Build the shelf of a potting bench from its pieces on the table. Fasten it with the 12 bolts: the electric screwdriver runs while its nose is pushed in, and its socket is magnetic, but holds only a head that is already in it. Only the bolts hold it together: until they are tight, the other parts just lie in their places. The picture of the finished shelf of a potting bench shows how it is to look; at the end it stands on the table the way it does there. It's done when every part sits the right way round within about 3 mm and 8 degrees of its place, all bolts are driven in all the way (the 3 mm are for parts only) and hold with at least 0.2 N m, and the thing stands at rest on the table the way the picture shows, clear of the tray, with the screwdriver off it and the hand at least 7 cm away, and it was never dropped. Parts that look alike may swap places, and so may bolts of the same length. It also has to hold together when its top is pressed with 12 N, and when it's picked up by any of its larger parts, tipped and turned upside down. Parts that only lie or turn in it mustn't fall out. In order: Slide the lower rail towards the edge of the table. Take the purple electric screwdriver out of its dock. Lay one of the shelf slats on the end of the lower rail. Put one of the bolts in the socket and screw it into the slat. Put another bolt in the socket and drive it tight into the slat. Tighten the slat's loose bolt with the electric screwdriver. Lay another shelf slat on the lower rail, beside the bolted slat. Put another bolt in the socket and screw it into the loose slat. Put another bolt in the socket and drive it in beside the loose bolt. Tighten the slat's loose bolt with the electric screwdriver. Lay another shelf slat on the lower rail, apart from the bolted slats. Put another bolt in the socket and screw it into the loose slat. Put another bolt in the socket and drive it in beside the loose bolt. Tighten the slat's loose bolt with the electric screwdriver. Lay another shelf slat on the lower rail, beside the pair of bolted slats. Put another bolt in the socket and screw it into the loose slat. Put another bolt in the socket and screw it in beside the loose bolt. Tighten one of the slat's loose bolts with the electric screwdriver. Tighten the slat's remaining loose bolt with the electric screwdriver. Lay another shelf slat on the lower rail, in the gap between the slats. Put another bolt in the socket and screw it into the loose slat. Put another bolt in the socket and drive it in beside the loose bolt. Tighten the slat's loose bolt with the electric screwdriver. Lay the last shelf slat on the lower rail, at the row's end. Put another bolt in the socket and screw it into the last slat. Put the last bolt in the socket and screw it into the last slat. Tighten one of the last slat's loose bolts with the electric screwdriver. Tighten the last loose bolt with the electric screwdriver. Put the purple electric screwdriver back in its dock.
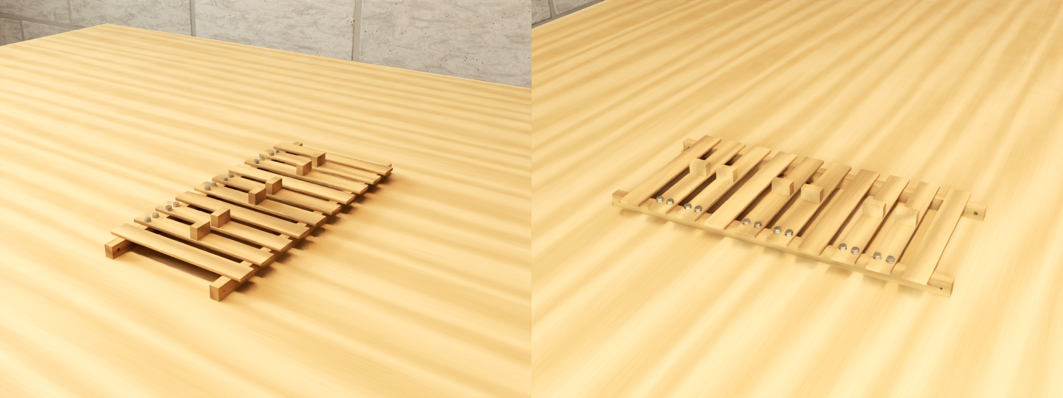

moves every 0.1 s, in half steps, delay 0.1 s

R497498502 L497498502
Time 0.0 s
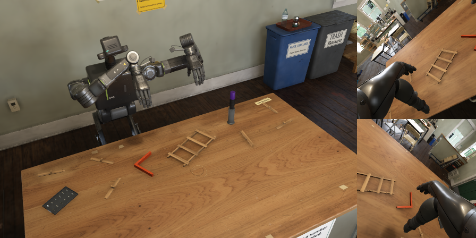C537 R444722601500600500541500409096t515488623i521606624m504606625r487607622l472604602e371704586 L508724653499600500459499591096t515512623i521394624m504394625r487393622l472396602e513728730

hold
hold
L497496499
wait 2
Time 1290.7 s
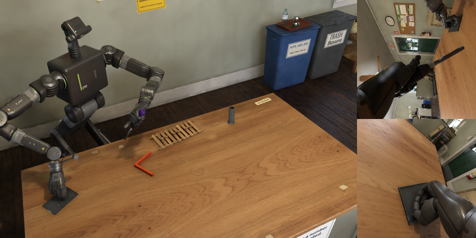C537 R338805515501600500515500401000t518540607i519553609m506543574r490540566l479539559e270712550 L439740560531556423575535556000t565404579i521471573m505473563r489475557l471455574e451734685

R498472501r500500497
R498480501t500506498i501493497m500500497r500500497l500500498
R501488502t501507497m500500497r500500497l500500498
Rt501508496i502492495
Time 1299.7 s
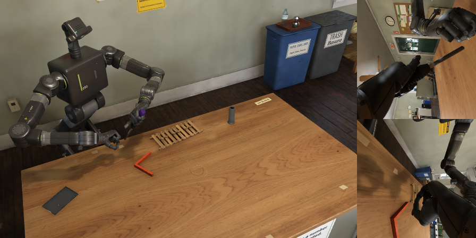C537 R406775569565576502508491599000t518540607i519552608m507545563r490543556l478542551e300728542 L439740560530556423575535556000t565404579i521471573m505473563r489475557l471455574e451734685

R515504514498486480500 L489512504
R509502511497492488500 L483524503
R503498505499496494500 L483524503
L488516503
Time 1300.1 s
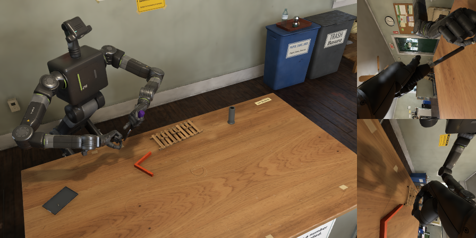C537 R409777572574566508496492600000t518540607i519552608m507545563r490543556l478542551e302731543 L437742560531556423575535556000t565404579i521471573m505473563r489475557l471455574e451735685

R499498503 L492506502501500502500
hold
hold
L500496504
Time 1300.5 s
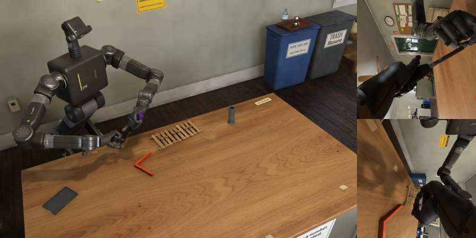C537 R410776572575566509495492600000t518540607i519552608m507545563r490543556l478542551e301732543 L435745559530557423575535556000t565404579i521471573m505473563r489475557l471455574e450737685

hold
hold
Rt502515491
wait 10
Ri504483484
hold
hold
L499500505
L497506506
L496510509
R499496503 L495510507
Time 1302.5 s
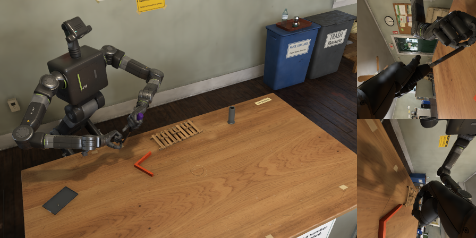C537 R410776572575566509495492600000t518540607i519552608m507545563r490543556l478542551e301732543 L435746560530557423575535556000t565404579i521471573m505473563r489475557l471455574e450737685

L497506506
L496502505
hold
L498498504
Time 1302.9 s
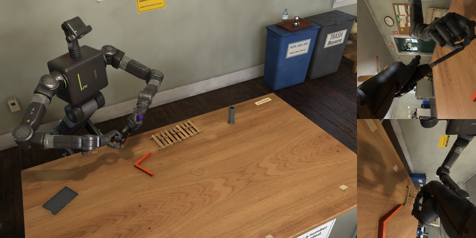C537 R410776572575566509495492600000t518540607i519552608m507545563r490543556l478542551e301732543 L435748560530557423575535556000t565404579i521471573m505473563r489475557l471455574e449739686

hold
Rt502515492
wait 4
L499498503
hold
hold
L499498505
hold
hold
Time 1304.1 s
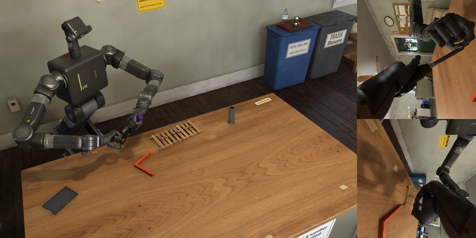C537 R409776572575566509495492600000t518540607i519552608m507545563r490543556l478542551e301732543 L434748561530557423575535556000t565404579i521471573m505473563r489475557l471455574e449739686

hold
hold
L498496504
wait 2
L496496500
Ri504482484 L498496497
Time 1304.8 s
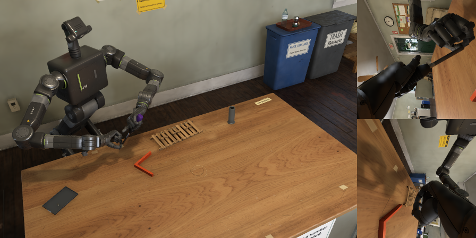C537 R409776572575566509495492600000t518540607i519552608m507545563r490543556l478542551e301732543 L434748561530557423575535556000t565404579i521471573m505473563r489475557l471455574e449739686

L500498496
L503500498
L504500502
L503500505
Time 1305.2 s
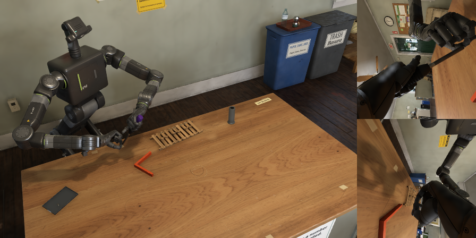C537 R410776572575566509495492600000t518540607i519552608m507545563r490543556l478542551e301732543 L434749560530557424575535556000t565404579i521471573m505473563r489475557l471455574e449739685

L502498508
L499496510
hold
L496496505
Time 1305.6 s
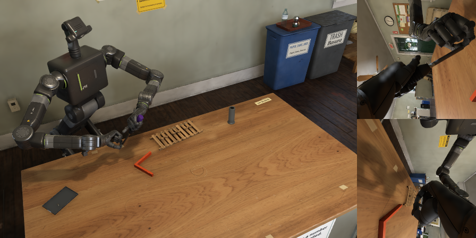C537 R410776573575566509495492600000t518540607i519552608m507545563r490543556l478542551e302732543 L435749560530557424575536556000t564403579i521471573m505473563r489475557l471455574e449739686

L495496503
L496496500
L497496499
Ri504482483 L499498498
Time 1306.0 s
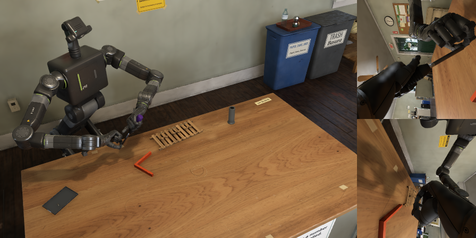C537 R409776572575566509495492600000t518540607i519552608m507545563r490543556l478542551e301732543 L434748560530557423575536556000t564404579i521471573m505473563r489475557l471455574e449739686

L500498500
L502498503
hold
L500498507
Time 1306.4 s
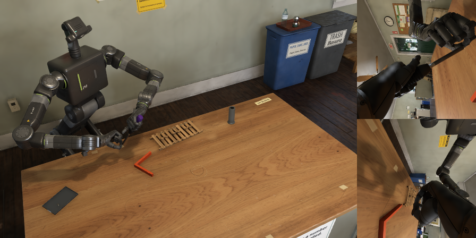C537 R410776572575566509495492600000t518540607i519552608m507545563r490543556l478542551e301732543 L434749560530557424575535556000t564404579i521471573m505473563r489475557l471455574e449739685

L500498507
L497496506
hold
hold
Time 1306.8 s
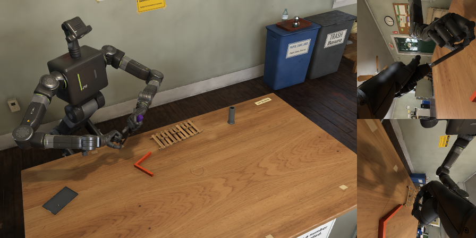C537 R410776573575566509495492600000t518540607i519552608m507545563r490543556l478542551e301732543 L434748560530557423575536556000t564404579i521471573m505473563r489475557l471455574e449739686

L497496502
Rt501514492
hold
L499496503
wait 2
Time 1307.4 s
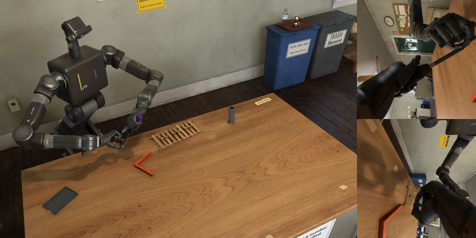C537 R409776572575566509495492600000t518540607i519552608m507545563r490543556l478542551e301732543 L434748560530557423575535556000t564404579i521471573m505473563r489475557l471455574e449739686

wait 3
R501498502500498500500 L497498502500502500500
R500498500504492500500 L498498501496508500500e504490500
R500498500509486499500 L499498498491514501500
R500496500513480499500 L498496497488520503500
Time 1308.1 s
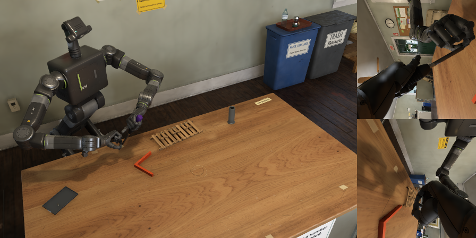C537 R409776572575565513492490599000t518540607i519552608m507545563r490543556l478542551e302732543 L434748560528555421577536553000t564404579i521471573m505473563r489475557l471455574e449739686

R498498501515474498500 L494494497485524502500
R498498501515472498500 L492490498485526502500
R498498501515474498500 L493490500484526500500
R498496501515476498500t501514493 L493490500484526500500
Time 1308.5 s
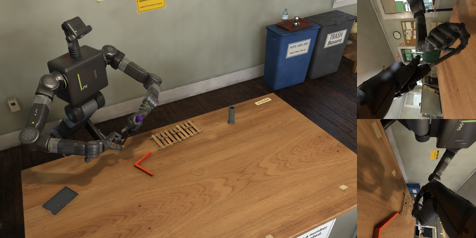C537 R409776573572562532475480595000t518540607i519552608m507545563r490543556l478542551e308736544 L432748558513548413583542536000t564404579i521471573m505473563r489475557l471455574e445745684

R498498501513480499500 L494492501487520501500
L497494502493512500500
L499494503497504499500
hold
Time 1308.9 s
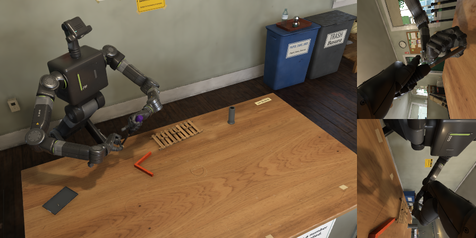C537 R409776573568559544465474590000t518540607i519552608m507545563r490543556l478542551e314739545 L431747558503541409586545523000t564404579i521471573m505473563r489475557l471455574e441750681

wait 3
L499498503
hold
L498500504
Ri504483485
R500498504t501506497i502491493
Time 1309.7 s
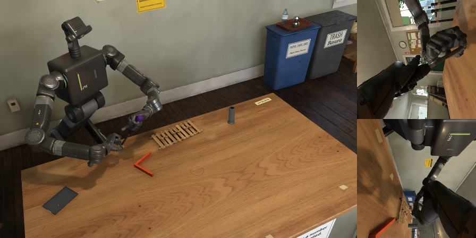C537 R409776573568559543465474590000t518540607i519552608m507545563r490543556l478542551e314739545 L430747558503541409586545523000t564404579i521471573m505473563r489475557l471455574e441750681

Rt500499500i501500500
Ri500501500
Rt500498500i500502500
Rt500498500i500503500
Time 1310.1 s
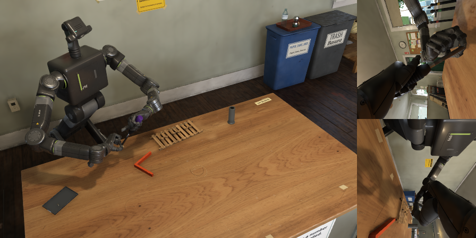C537 R409776573568559543465474590000t518539607i519552608m507545563r490543556l478542551e314739545 L430747558503541409586545523000t565404579i521471573m505473563r489475557l471455574e441750681

Rt500496500i500504500
Rt500494500i499507500m500499505r500500503l500500502
Rm500498507r500498506l501498505
Rt500498500i499503500m500498508r500499504l501496505
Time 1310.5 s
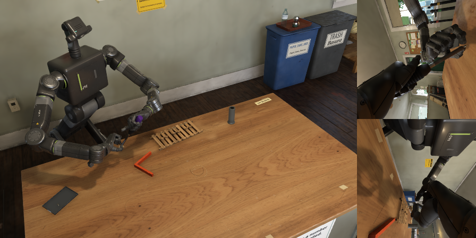C537 R409776573568559544465474590002t518534607i519558608m507544565r490543557l478542552e314739545 L430747558503541409586545523000t565404579i521471573m505473563r489475557l471455574e440750681

Rm500500506r500498505l501498505
Rm500500504r500499504l500500503
Rr500498503l500500503
Rr500500502
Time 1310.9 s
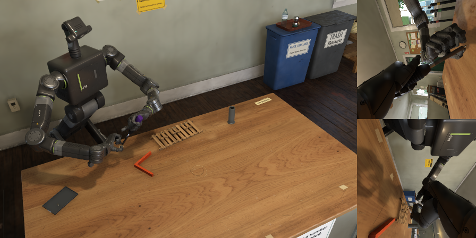C537 R409776573568559544465474590004t518533607i518560608m507543573r490541564l479540558e314739545 L430747558503541409586545523000t565404579i521471573m505473563r489475557l471455574e440750681

Rm500500501r500500502
Rl500500501
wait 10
R497500502 L502492503
R489506502 L507484500
R481504499e484512505 L514480508501498497500
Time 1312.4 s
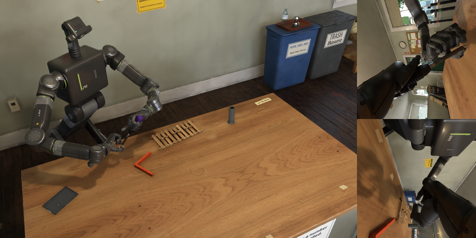C537 R409777573568559543465474590003t518533607i518560608m507543574r490540566l479539560e314739545 L431746558503541409587545523000t565404579i521471573m505473563r489475557l471455574e440750681

R475492493499504503500 L520486526502494492500
R483484491501510509500 L528496548504486486500
R508490498500518516500 L537500571504480479500
R533504509501526522500 L544506588504476475500
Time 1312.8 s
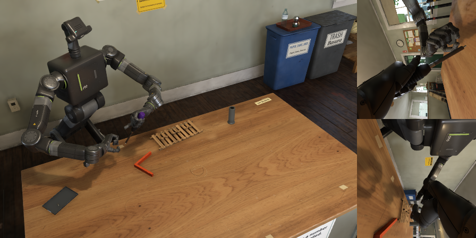C537 R406776571568561541470473591003t518533607i518560608m507543574r490540566l479539560e309739545 L436745563512541410588539529000t565404579i521471573m505473563r489475557l471455574e444748685

R543512514502528524500 L550510594504476475500
R544514512502530524500 L550514591506476474500
R543518510501530525500 L550516586506476474500
R542518513501530525500 L546516584505474472500
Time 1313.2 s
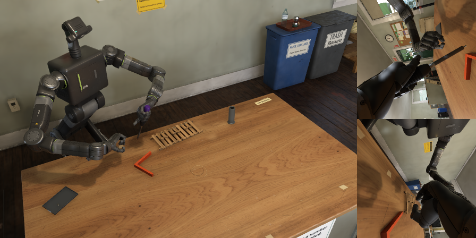C537 R414779572563572529493468595003t518533607i518560608m507543574r490540566l479539560e312739545 L446748581534540415587521545000t565404579i521471573m505473563r489475557l471455574e451743706

R543516514502530524500 L546516584506474474500
R544514512502530524500 L544514583506474474500
R544512512501530525500 L544514583506474474500
R545510511501530525500 L540518576504476475500
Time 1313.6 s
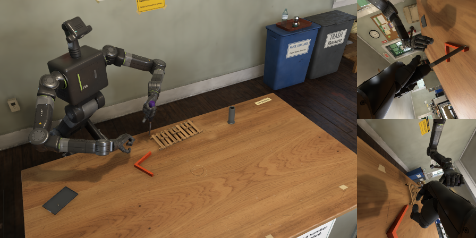C537 R422783574554582518518468593003t518533607i518560608m507543574r490540566l479539560e318739545 L456751598555534424580504560000t565404579i521471573m505473563r489475557l471455574e452739723

R545512511501530525500 L533528562504482479500
R544514509501530525500 L524540542504488486500
R543514510502530524500 L513540518
R543514510502530524500 L504532502
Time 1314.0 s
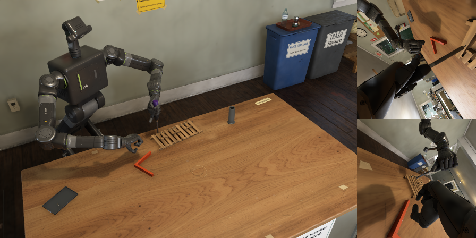C537 R430787576541591509541472587003t518533607i518560608m507543574r490540566l479539560e326736545 L463758609567528431573494568000t565404579i521471573m505473563r489475557l471455574e447744734

R542514508501530525500
R542514508501530525500e558468508 L496504500
R542514513501530525500
R545512513502530524500
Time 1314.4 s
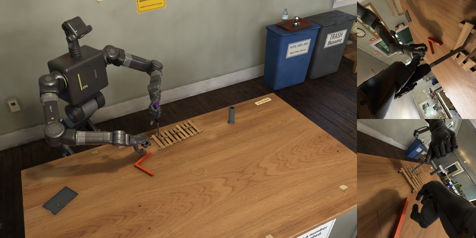C537 R438791577526596503562480576003t518533607i518560608m507543574r490540566l479539560e337732547 L463761608567527431573493568000t565404579i521471573m505473563r489475557l471455574e445746735

R545512513502530524500
R544512509501530525500
R544512509500528523500
R537510508500526521500
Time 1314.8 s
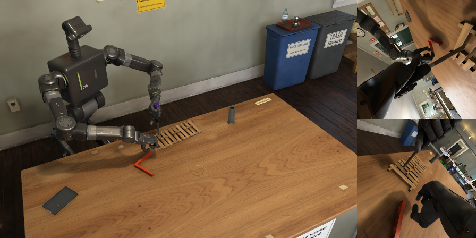C537 R447794579509600501579492561003t518533607i518560608m507543574r490540566l479539560e350727551 L463761609567528431573493568000t565404579i521471573m505473563r489475557l471455574e445746735

R526508506500520516500
R515504503501512509500
R504500500500506504500
hold
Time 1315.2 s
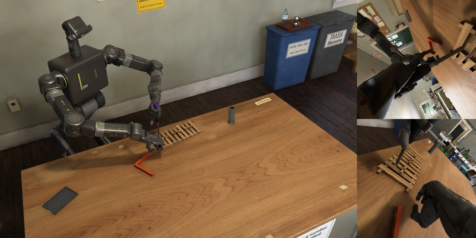C537 R452796580500600501586500552003t518533607i518560608m507543574r490540566l479539560e359726556 L463761609567528431573493568000t565404579i521471573m505473563r489475557l471455574e445746735

R497498499
hold
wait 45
L492496507
L489498513
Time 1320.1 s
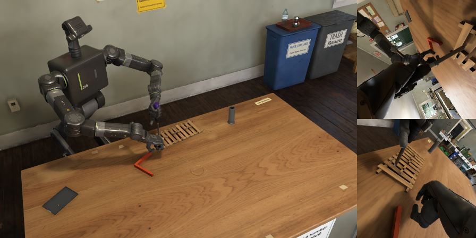C537 R452796580499600501586500551003t518533607i518560608m507543574r490540566l479539560e359726556 L463761609567528431573493568000t565404579i521471573m505473563r489475557l471455574e445746735

L487498521
L486500524
L487498521
L488498519
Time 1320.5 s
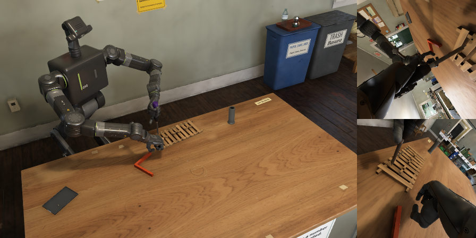C537 R452796580499600501586500551003t518533607i518560608m507543574r490540566l479539560e359726556 L462761612567528431573493568000t565404579i521471573m505473563r489475557l471455574e444746738

hold
L493496504
L496496500
hold
hold
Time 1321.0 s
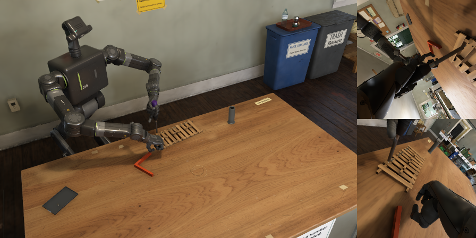C537 R452796580499600501586500551003t518533607i518560608m507543574r490540566l479539560e359726556 L460761615567528431573493568000t565404579i521471573m505473563r489475557l471455574e443746741

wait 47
L497498499
L496502500
L494504501
L494504501
L496502500
hold
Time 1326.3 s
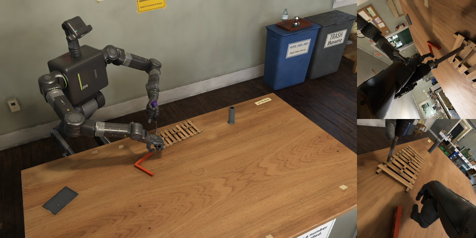C537 R452796580499600501586500551003t518533607i518560608m507543574r490540566l479539560e359726556 L460763615567528431573493568000t565404579i521471573m505473563r489475557l471455574e442747741

L496500500
hold
hold
hold
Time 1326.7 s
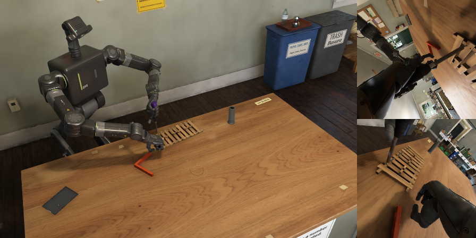C537 R452796580499600501586500551003t518533607i518560608m507543574r490540566l479539560e359726556 L460763615567527431573493568000t565404579i521471573m505473563r489475557l471455574e442747741

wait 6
L497498499
L497500499
hold
hold
hold
hold
hold
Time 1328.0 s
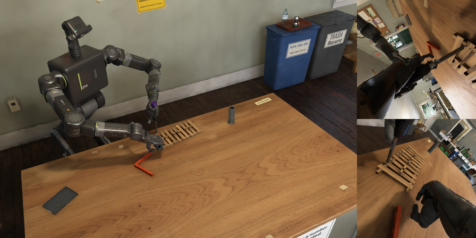C537 R452796580499600501586500551003t518533607i518560608m507543574r490540566l479539560e359726556 L460763615567528431573493568000t565404579i521471573m505473563r489475557l471455574e442747741

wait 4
L497498502
hold
L498496501
L500496500
L502496499
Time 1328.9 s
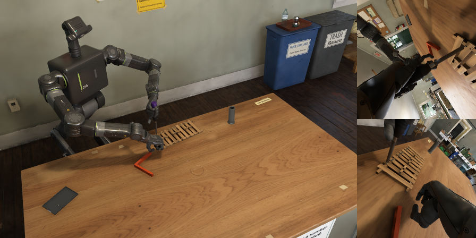C537 R452796580499600501586500551003t518533607i518560608m507543574r490540566l479539560e359726556 L460763615567528431573493568000t565404579i521471573m505473563r489475557l471455574e442747741

L502496499
hold
L497498499
hold
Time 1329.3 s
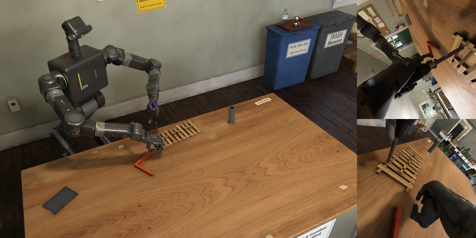C537 R452796580499600501586500551003t518533607i518560608m507543574r490540566l479539560e359726556 L460763615567528431573493568000t565404579i521471573m505473563r489475557l471455574e442747741

L493498500
hold
hold
hold
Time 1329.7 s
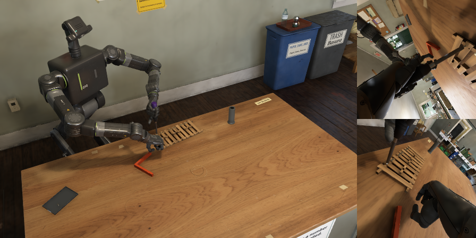C537 R452796580499600501586500551003t518533607i518560608m507543574r490540566l479539560e359726556 L460764615567528431573493568000t565404579i521471573m505473563r489475557l471455574e442747741

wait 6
L497498502
L497500502
L498502501
L500502500e503498498
L501502497
